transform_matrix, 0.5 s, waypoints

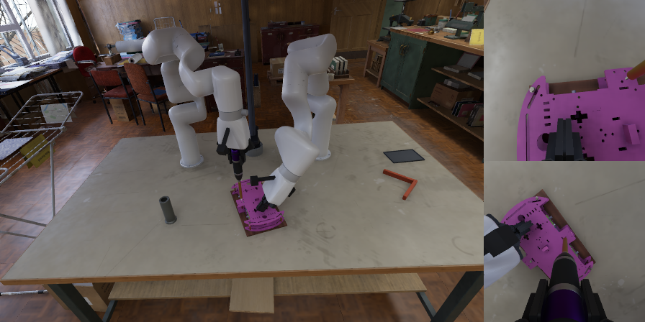R 444 -55 261, 1 1 -100, -34 -94 -2, 31. L 504 26 84, 10 -58 -81, -98 -18 1, 0. Camera 1165 10 724, -83 -6 -55, -2 100 -8
right matrix: 0.939 -0.343 0.008 0.444 -0.343 -0.939 0.015 -0.055 0.003 -0.017 -1.000 0.261; gripper: 0.031
left matrix: 0.150 -0.984 0.099 0.504 -0.796 -0.179 -0.578 0.026 0.586 0.008 -0.810 0.084; gripper: 0.000

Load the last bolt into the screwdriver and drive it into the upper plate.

right matrix: 0.938 -0.345 0.007 0.444 -0.346 -0.938 0.016 -0.056 0.001 -0.017 -1.000 0.258; gripper: 0.000
left matrix: 0.150 -0.984 0.101 0.503 -0.795 -0.181 -0.579 0.026 0.588 0.006 -0.809 0.080
